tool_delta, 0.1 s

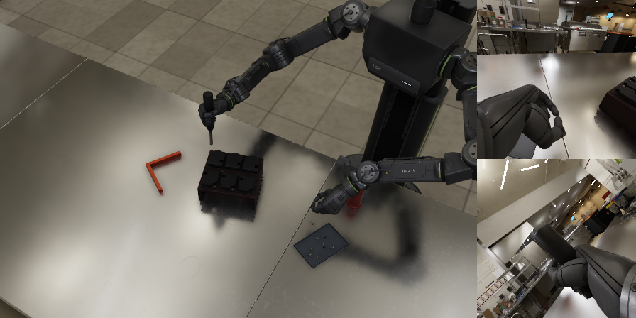R -88 1022 1007, 9 -7 -99, -99 -13 -8, 0, tips 30 53 87, 17 30 60, 5 28 59, -7 25 56, -18 24 54. L 228 1223 855, -56 74 37, 46 -10 88, 0, tips 14 -32 90, 16 -47 91, 5 -37 61, -9 -35 53, -18 -33 48. Base. Camera 1326, 0 76 65, 100 0 0

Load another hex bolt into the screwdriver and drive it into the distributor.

R501500500500499500500t498503498i502507487m499509489r499512487l499510483 L498497493497479514500t500502500i499498500m500500501r500500502l500500501 B500500500
